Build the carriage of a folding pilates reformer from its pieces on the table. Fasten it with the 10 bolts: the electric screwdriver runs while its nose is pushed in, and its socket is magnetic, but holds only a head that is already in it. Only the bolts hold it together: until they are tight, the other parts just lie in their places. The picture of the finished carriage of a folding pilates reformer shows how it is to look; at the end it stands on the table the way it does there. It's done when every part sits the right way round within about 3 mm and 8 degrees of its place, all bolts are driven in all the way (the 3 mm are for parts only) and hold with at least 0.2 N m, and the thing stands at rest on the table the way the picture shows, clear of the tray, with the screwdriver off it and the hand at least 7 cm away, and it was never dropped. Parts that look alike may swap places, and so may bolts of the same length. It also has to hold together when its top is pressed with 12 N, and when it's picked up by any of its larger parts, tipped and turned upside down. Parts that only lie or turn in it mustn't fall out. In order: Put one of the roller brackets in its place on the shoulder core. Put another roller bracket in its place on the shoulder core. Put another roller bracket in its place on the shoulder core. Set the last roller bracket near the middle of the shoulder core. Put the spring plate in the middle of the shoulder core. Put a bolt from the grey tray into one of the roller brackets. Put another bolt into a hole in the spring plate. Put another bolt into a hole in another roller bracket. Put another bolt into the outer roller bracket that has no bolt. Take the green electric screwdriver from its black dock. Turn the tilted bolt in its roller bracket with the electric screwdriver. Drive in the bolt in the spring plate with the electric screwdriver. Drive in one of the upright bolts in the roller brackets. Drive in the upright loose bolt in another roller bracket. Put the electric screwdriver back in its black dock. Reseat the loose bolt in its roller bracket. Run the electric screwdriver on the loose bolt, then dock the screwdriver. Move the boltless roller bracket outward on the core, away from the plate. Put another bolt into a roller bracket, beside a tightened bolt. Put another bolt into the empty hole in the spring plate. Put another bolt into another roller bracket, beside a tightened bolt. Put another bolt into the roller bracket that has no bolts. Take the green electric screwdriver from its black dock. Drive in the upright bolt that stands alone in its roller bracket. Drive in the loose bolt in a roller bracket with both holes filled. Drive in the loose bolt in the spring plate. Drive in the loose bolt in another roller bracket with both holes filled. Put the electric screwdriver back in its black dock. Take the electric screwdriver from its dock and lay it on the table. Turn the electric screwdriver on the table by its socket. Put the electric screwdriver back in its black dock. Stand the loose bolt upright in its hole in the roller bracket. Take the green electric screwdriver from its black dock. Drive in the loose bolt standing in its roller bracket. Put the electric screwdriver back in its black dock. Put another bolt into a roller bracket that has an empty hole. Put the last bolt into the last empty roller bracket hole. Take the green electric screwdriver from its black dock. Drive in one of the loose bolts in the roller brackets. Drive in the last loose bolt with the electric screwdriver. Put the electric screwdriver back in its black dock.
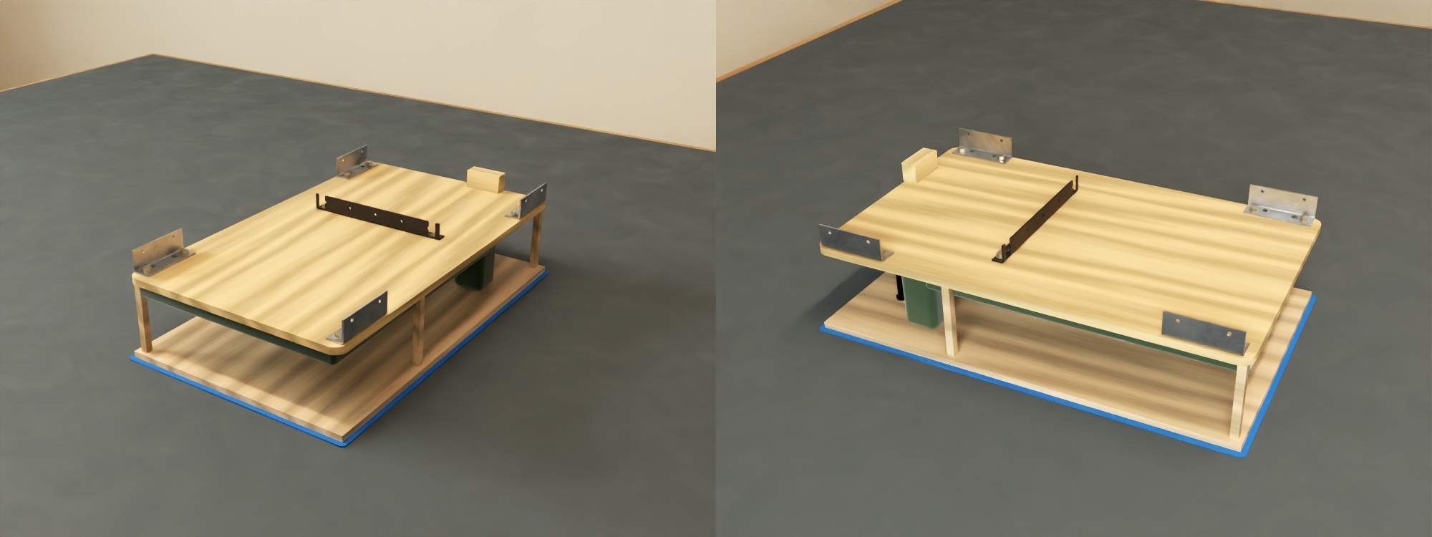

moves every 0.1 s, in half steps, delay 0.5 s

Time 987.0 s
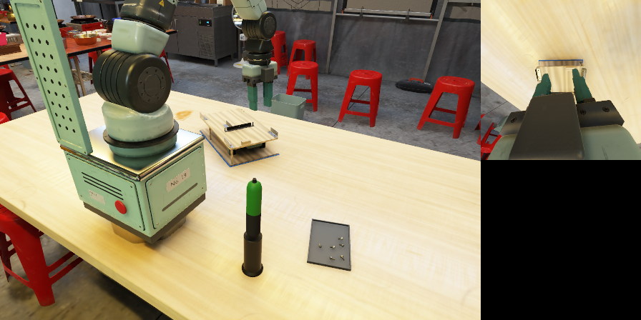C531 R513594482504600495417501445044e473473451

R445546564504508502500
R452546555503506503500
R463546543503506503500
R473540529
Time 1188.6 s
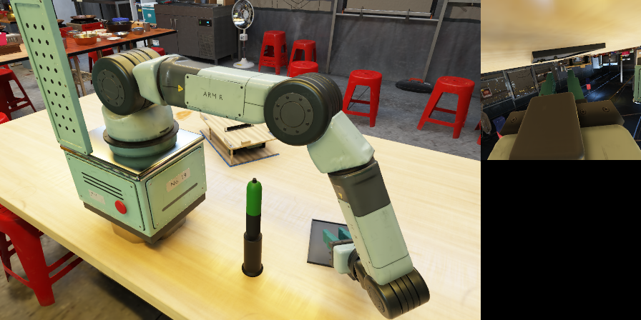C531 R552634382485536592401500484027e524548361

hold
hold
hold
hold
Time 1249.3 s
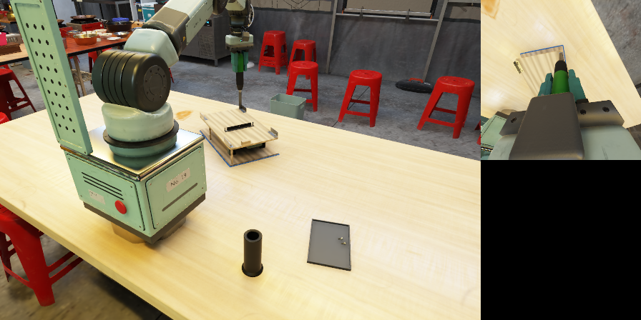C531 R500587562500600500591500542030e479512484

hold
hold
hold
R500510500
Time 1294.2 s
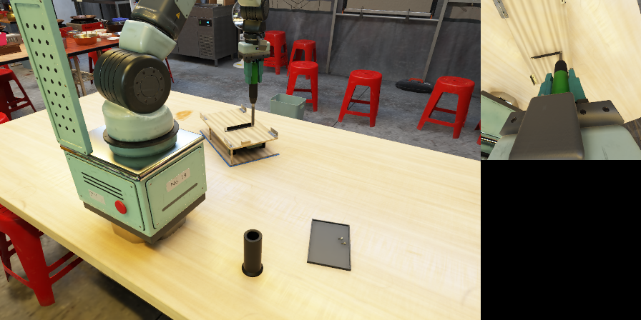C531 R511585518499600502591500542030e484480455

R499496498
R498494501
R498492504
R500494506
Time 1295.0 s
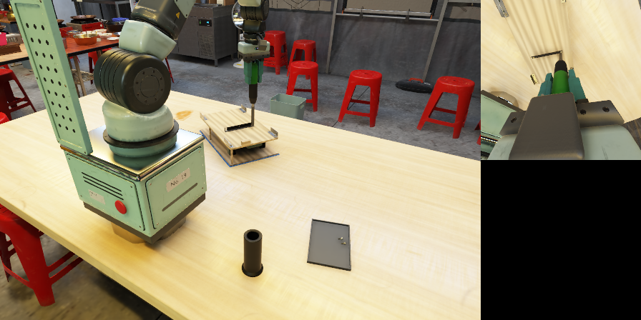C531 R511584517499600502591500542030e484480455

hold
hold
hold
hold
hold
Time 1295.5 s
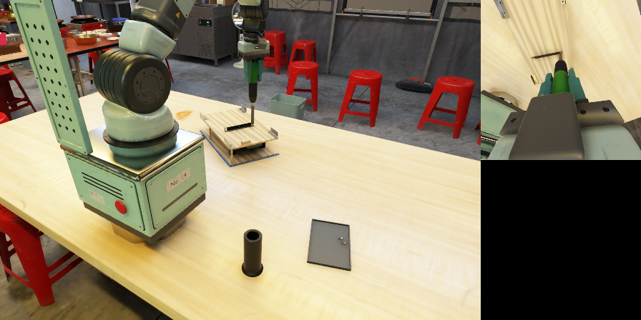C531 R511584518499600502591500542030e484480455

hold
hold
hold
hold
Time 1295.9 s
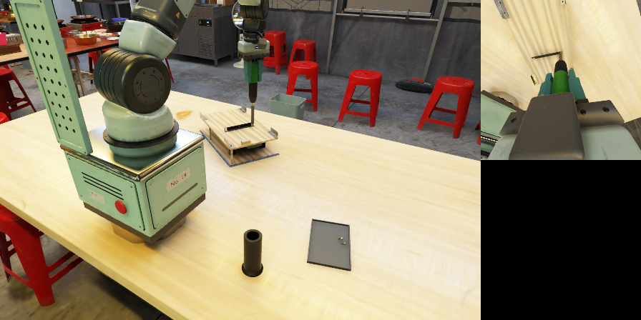C531 R511584518499600502591500542030e484480455

hold
hold
hold
hold
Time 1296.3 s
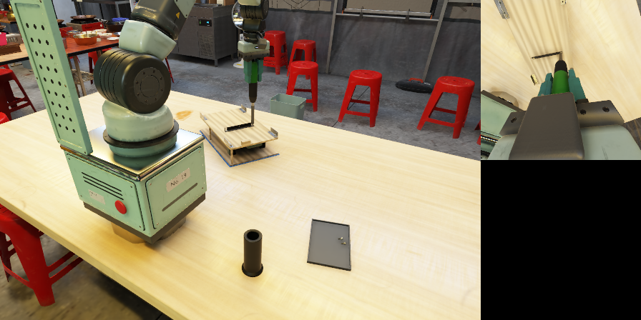C531 R511584518499600502591500542030e484480455

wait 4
R500502503
R500506503
R500510503
R500512500
R500516500
R500516500
R500510500
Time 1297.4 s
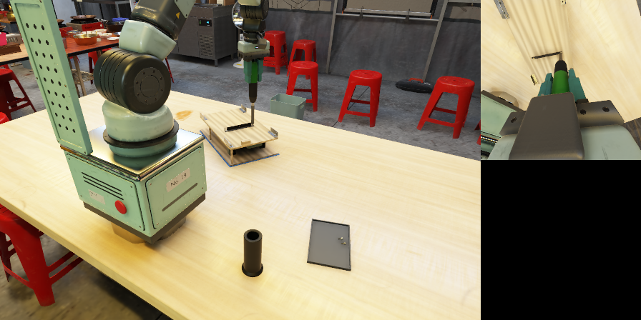C531 R511585518499600502591500542030e484481455

hold
hold
hold
R499508498
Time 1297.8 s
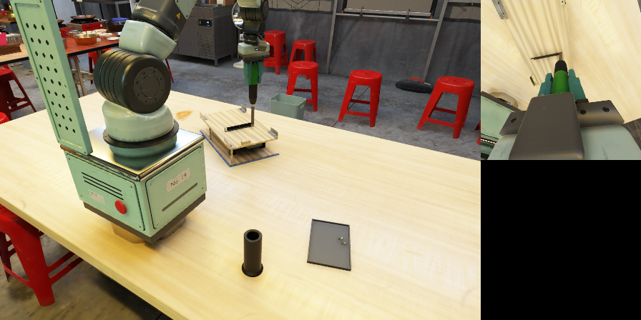C531 R511586519499600502591500542030e484481456

hold
hold
R500508500
hold
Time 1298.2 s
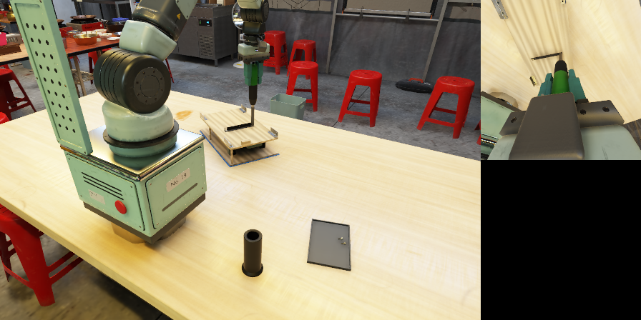C531 R511586519499600501591500542030e484481456

hold
hold
hold
hold
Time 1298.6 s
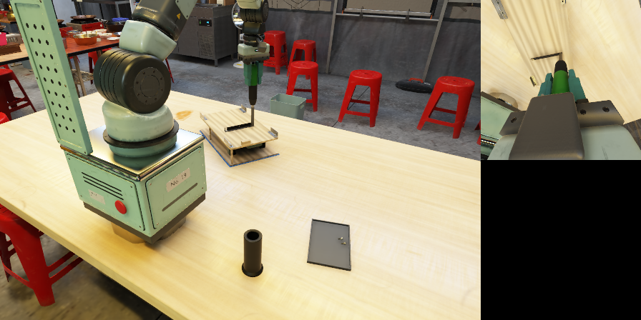C531 R511586518499600502591500542030e484481456

hold
hold
hold
hold
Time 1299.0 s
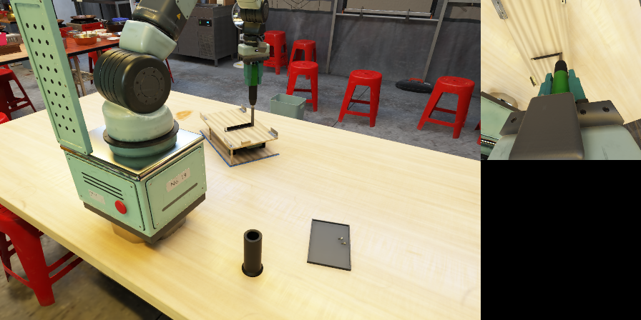C531 R511587518499600502591500542030e484482456

R500508500
hold
hold
hold
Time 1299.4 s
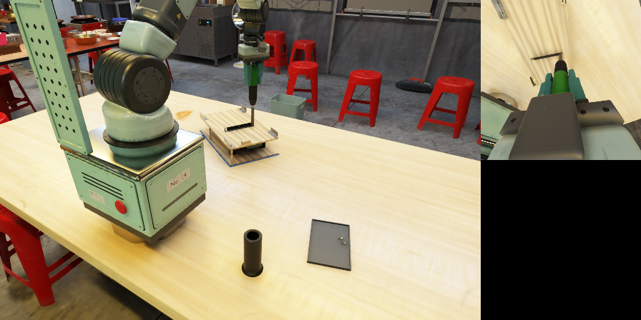C531 R511587518499600502591500542030e484482456

R500508500
hold
hold
hold
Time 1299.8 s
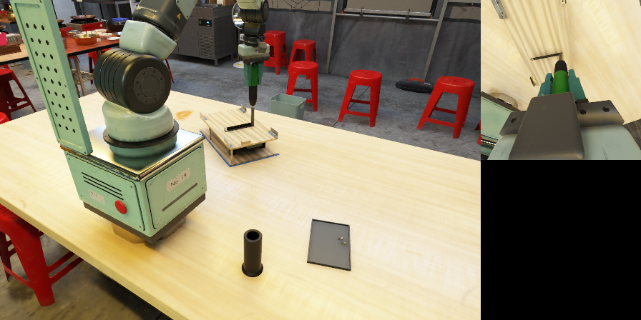C531 R511587519499600502591500542030e484482456

R500508500
hold
hold
hold
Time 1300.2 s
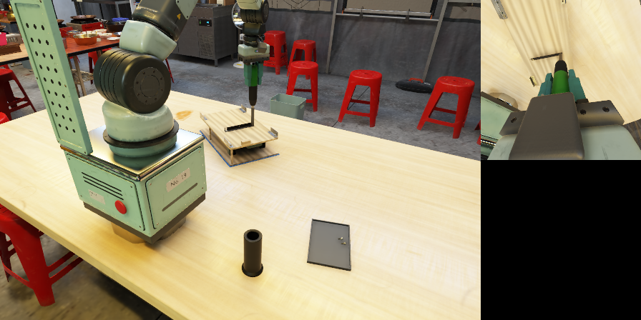C531 R511587519499600501591500542030e484482456

R499508498
hold
R500508500
hold
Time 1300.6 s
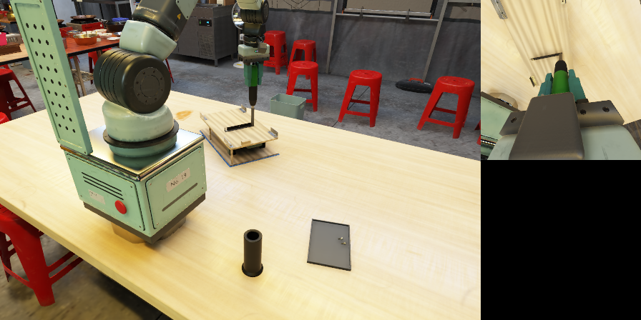C531 R511587519499600501591500542030e484482456

hold
hold
hold
hold
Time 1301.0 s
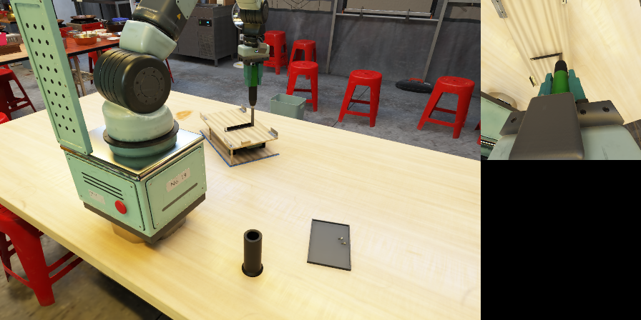C531 R511587518499600502591500542030e484482456

hold
hold
hold
hold
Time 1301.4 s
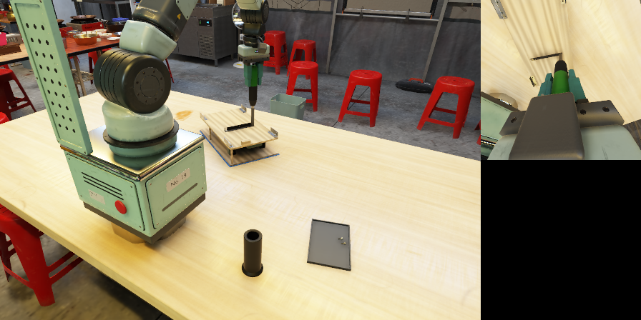C531 R511587518499600502591500542030e484482456

hold
hold
hold
hold
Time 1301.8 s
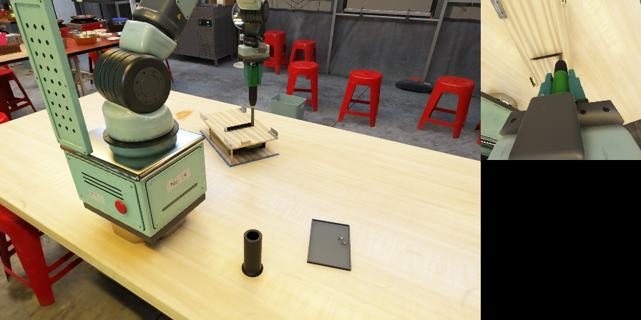C531 R511587518499600502591500542030e484482456

hold
hold
hold
hold
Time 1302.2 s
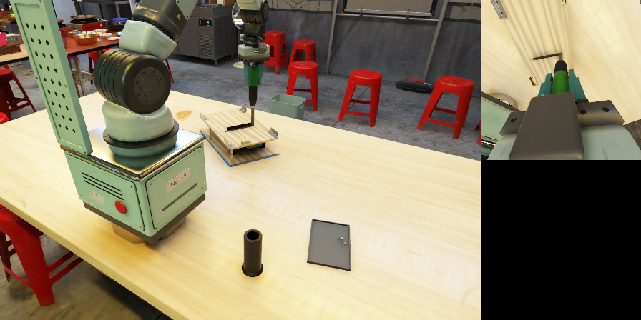C531 R511587518499600502591500542030e484482456

hold
hold
hold
hold
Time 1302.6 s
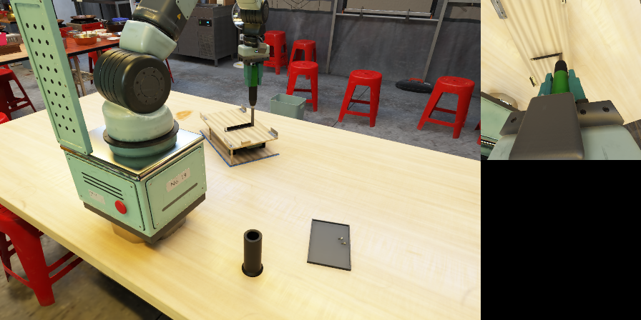C531 R511587518499600502591500542030e484482456

hold
hold
hold
hold
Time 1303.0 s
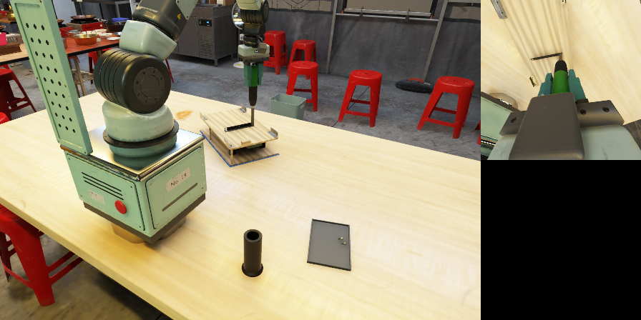C531 R511587519499600502591500542030e484482456

hold
hold
hold
hold
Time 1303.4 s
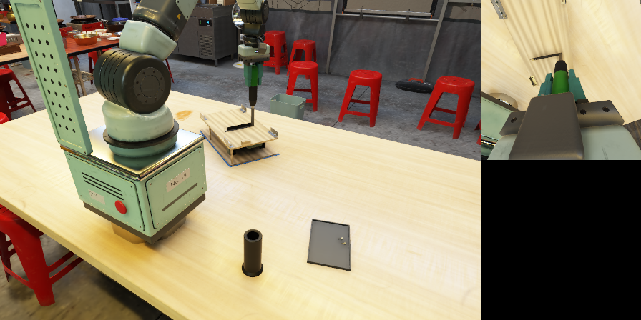C531 R511587518499600502591500542030e484482456

hold
hold
hold
hold
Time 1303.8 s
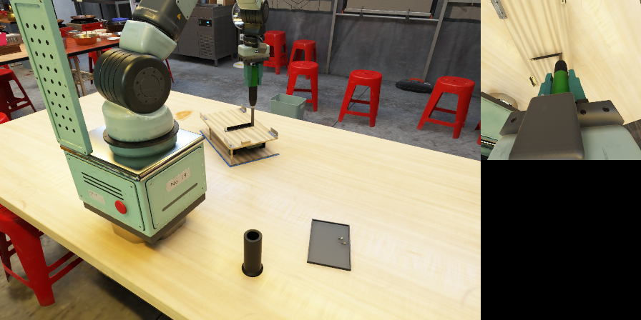C531 R511587519499600502591500542030e484482456

hold
hold
hold
hold
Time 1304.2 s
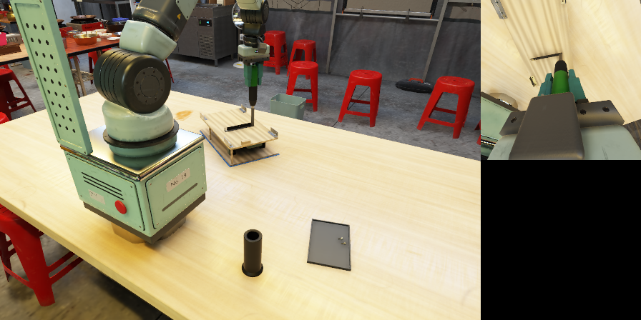C531 R511587519499600502591500542030e485482456

hold
hold
hold
hold
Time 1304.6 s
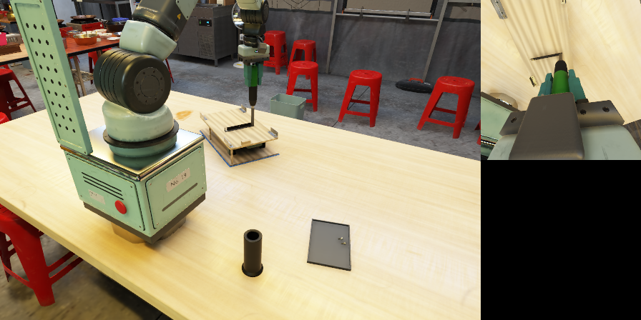C531 R511587519499600502591500542030e485482456

hold
hold
hold
hold
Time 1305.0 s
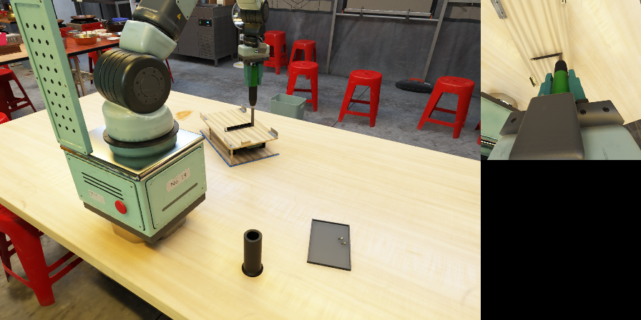C531 R511587519499600502591500542030e485482456

hold
hold
hold
hold
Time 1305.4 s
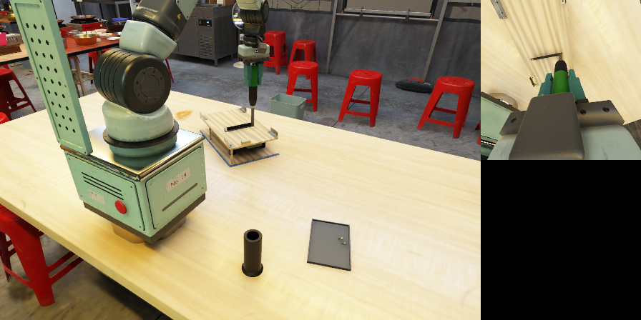C531 R511587519499600502591500542030e485482456

hold
hold
hold
hold
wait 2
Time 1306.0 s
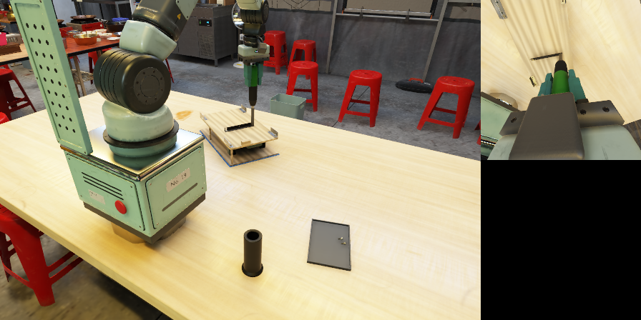C531 R511587519499600502591500542030e484482456

hold
hold
hold
hold
hold
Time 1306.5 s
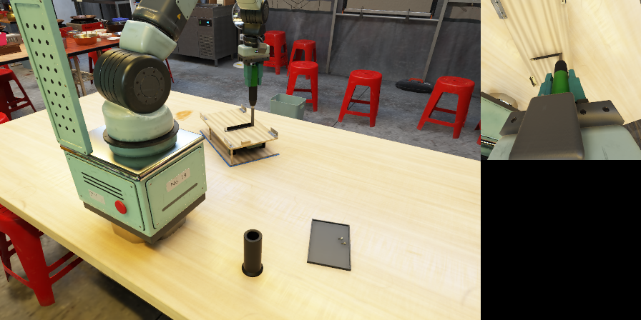C531 R511587519499600502591500542030e484482456

hold
hold
hold
R500506500
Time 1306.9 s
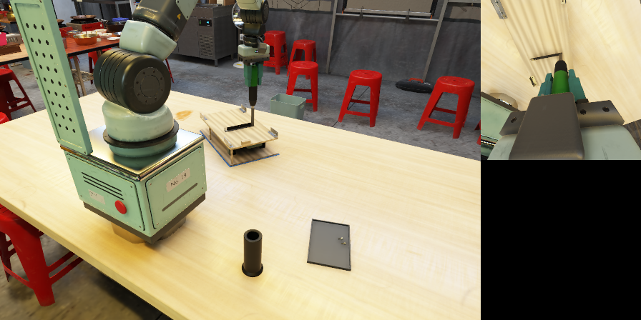C531 R511587519499600502591500542030e484482456

R500502500
R502498499
R502492499
R499486498
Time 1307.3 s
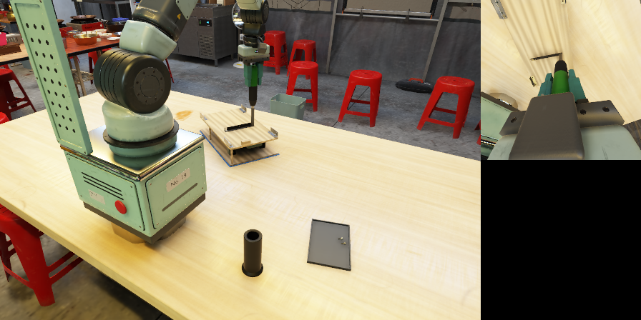C531 R511587519499600502591500542030e484482456

R499476498
R503466495
R509462486
R525466470
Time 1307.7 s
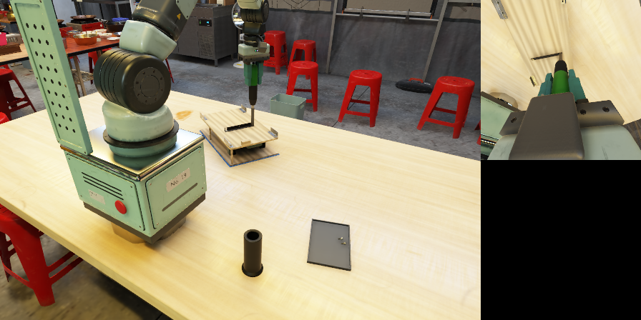C531 R511586518499600502591500542030e484481456

R544478453
R558490439
R563496429
R556502433
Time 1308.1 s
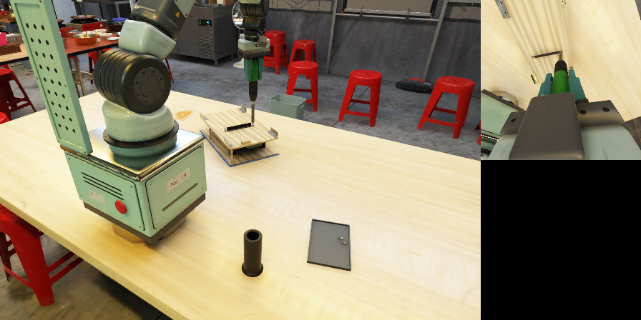C531 R512581517499600502591500542030e483479453

R542508450
R525512470
R512510484
R503508495
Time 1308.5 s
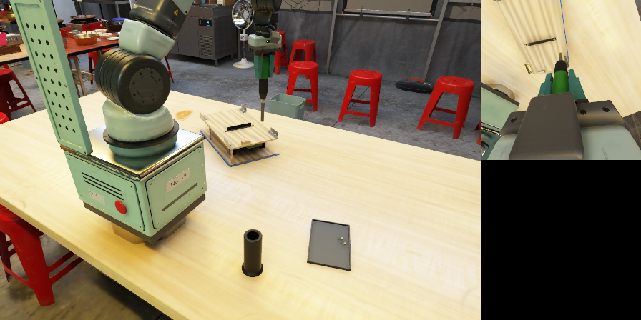C531 R523578505499600502591500542030e486476446

R500502497
hold
hold
hold
